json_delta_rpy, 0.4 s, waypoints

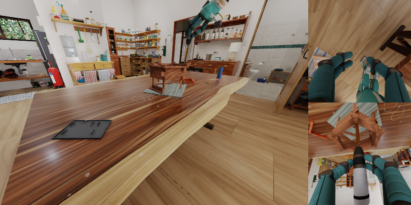R 500 -655 332, 74 -5 -67, 10 99 4, 23, tips 0 -22 145, 12 18 147, -12 19 146. L 419 524 291, 0 0 -100, 55 -83 0, 33, tips 0 26 146, 12 -24 147, -12 -24 146. Base. Head -44 25. Camera 168 -64 236, 65 -63 -42, -70 -72 0

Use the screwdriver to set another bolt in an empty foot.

{"right": {"position": {"x": 1.5, "y": 0.3, "z": -0.5}, "rotation": {"roll": 0.8, "pitch": 5.9, "yaw": 0.1}, "grip": 0.05, "thumb": {"thumb_x": 0.0, "thumb_y": 27.0, "thumb_z": -12.0}, "index": {"index_x": 0.0, "index_y": -19.4, "index_z": -7.2}, "middle": {"middle_x": 0.0, "middle_y": -23.2, "middle_z": -10.2}}, "left": {"position": {"x": 0.1, "y": 0.0, "z": 0.6}, "thumb": {"thumb_x": 0.0, "thumb_y": -0.1, "thumb_z": 0.0}, "index": {"index_x": 0.0, "index_y": -0.1, "index_z": -0.1}, "middle": {"middle_x": 0.0, "middle_y": 0.1, "middle_z": 0.0}}}
